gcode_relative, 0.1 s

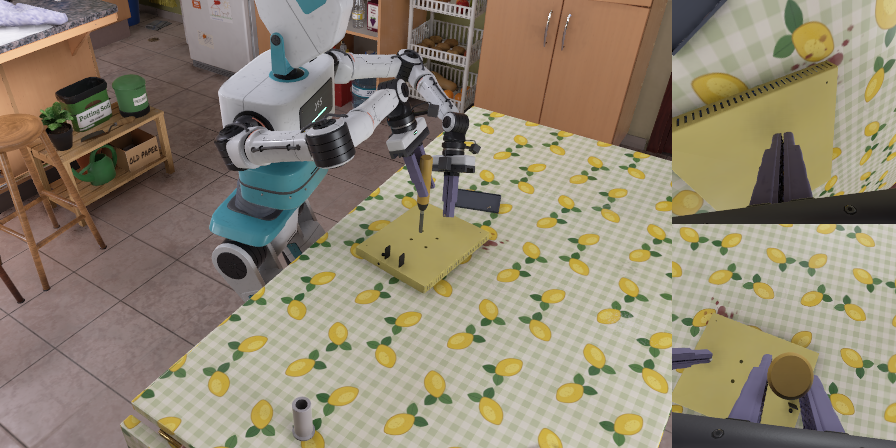R 459 -42 258, 40 -5 -92, -13 -99 0, 31. L 490 132 68, 14 -56 -82, 85 -35 38, 2. Base. Camera 769 -1335 1153, -32 73 -61, 92 39 -2

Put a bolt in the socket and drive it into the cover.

T1 G91 G1 X0.0 Y0.0 Z0.0 A0.0 B0.0 C0.0 S0.1
T2 G91 G1 X-5.5 Y-22.7 Z1.6 A-5.2 B4.1 C2.8 S0.0
